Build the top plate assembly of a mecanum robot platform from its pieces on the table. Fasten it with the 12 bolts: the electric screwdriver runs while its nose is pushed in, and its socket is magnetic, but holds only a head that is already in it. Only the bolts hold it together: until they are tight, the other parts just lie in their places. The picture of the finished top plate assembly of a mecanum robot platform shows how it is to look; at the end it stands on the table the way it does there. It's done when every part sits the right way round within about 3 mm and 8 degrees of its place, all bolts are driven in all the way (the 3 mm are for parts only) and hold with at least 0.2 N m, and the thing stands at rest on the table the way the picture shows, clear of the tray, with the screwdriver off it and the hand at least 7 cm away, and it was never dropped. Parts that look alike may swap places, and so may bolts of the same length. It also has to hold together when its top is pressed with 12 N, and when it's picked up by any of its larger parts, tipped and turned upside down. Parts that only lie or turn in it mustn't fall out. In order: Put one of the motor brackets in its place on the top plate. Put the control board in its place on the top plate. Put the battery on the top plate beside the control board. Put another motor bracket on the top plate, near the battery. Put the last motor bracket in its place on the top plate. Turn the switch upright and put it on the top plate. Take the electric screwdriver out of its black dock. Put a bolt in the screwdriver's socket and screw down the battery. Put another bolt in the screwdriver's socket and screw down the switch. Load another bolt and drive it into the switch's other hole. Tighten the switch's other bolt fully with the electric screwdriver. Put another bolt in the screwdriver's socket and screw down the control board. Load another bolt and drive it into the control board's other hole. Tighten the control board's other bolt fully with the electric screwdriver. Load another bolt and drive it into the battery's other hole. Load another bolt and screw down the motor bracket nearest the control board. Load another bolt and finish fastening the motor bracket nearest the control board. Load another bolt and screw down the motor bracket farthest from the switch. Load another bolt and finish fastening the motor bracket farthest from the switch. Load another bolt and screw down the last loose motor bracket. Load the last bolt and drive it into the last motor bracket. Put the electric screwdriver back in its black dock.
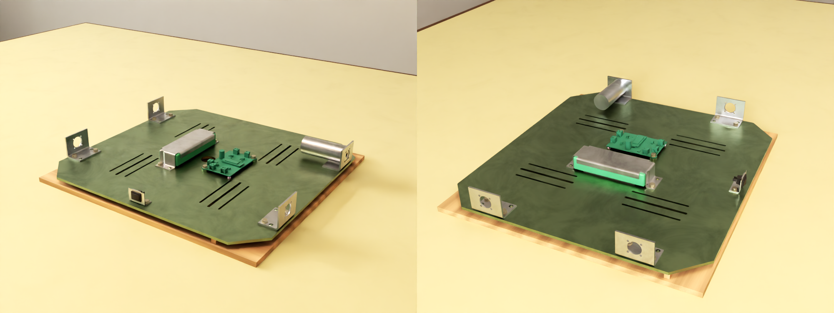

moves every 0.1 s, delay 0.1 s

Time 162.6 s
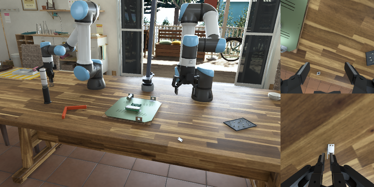C522 R319635647500600500431500573013 L564606509499600500600501506085

L530490503500516499500
L527492503500514499500
L521494502500511499500
L515495502501508499500
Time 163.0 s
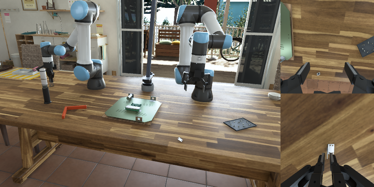C522 R319635647500600500432500573013 L576602510499600499598501483085

L509497501501505499500
L506498501500503499500
L503499501
L503499500500501499500
